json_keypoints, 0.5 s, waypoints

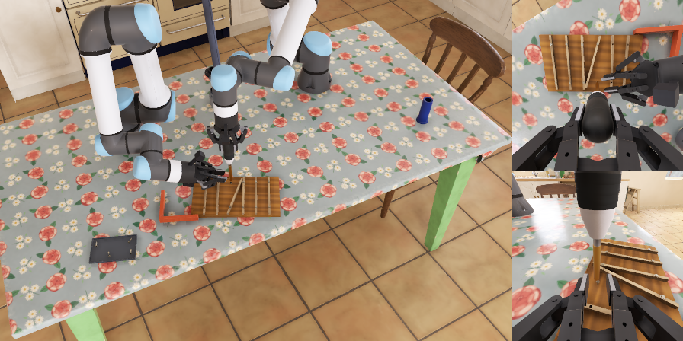R 449 -191 827, 16 90 -41, 99 -17 1, 26. L 456 -149 962, 4 -2 -100, -42 -91 0, 35. Camera 1603 -565 2151, -62 28 -73, 42 91 -1
{"right": {"points": [430.1, -298.8, 876.1, 426.6, -186.9, 827.3, 471.9, -194.8, 827.5]}, "left": {"points": [450.5, -146.8, 1082.2, 444.0, -174.5, 962.4, 467.3, -124.3, 962.3]}}

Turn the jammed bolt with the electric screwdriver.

{"right": {"points": [430.0, -298.9, 876.2, 426.6, -187.0, 827.3, 471.9, -194.9, 827.6]}, "left": {"points": [449.0, -148.5, 1078.7, 444.6, -171.7, 958.9, 463.6, -130.6, 958.8]}}
